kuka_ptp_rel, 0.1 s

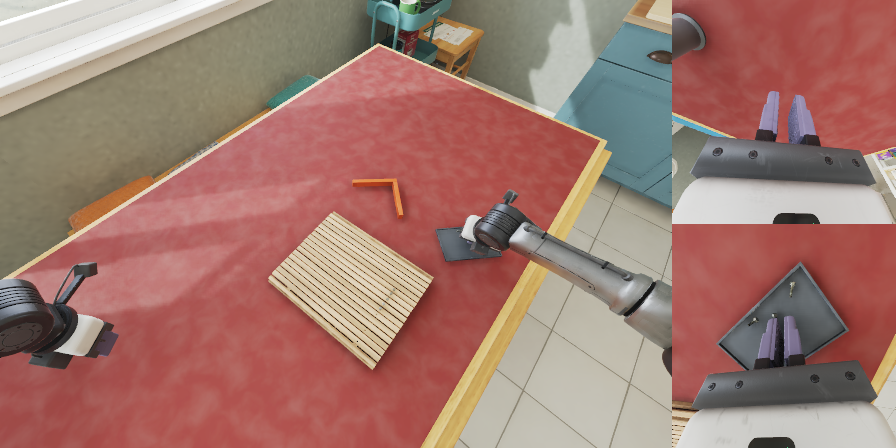R joints 61 50 -82 87 48 -65 -107, 600 -364 27, 38 -18 -91, -43 -90 0, 6. L joints 64 89 -83 129 77 -76 33, 330 420 129, 0 0 -100, -15 -99 0, 16. Torso joints 385. Base. Head 0 58. Camera 229 0 680, 54 0 -84, 0 -100 0

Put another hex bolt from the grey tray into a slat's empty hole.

R: PTP_REL {A1 0.25, A2 -0.51, A3 0.86, A4 -0.29, A5 0.79, A6 -2.88, A7 3.71}
R: GRIP(0.0)
